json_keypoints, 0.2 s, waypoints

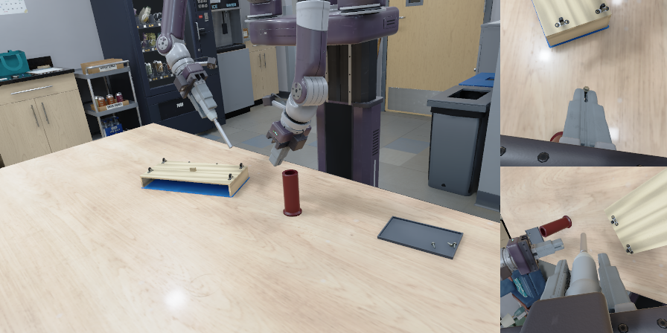R 436 -57 238, 2 65 -76, 0 -76 -65, 35. L 390 151 117, 1 -53 -85, -99 9 -7, 2. Base. Camera 1031 804 487, -59 -70 -39, -73 67 -10
{"right": {"points": [434.4, -134.6, 329.6, 436.6, -35.9, 255.9, 436.4, -78.3, 220.1]}, "left": {"points": [388.7, 214.7, 218.6, 379.5, 152.0, 116.2, 401.0, 150.1, 117.7]}, "base": [0.0, 0.0, 0.000]}

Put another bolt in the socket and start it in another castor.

{"right": {"points": [434.5, -134.6, 330.2, 436.5, -49.5, 245.1, 436.4, -64.7, 232.2]}, "left": {"points": [413.8, 180.9, 218.3, 403.8, 109.0, 122.2, 423.8, 108.3, 122.8]}, "base": [0.0, 0.1, 0.000]}
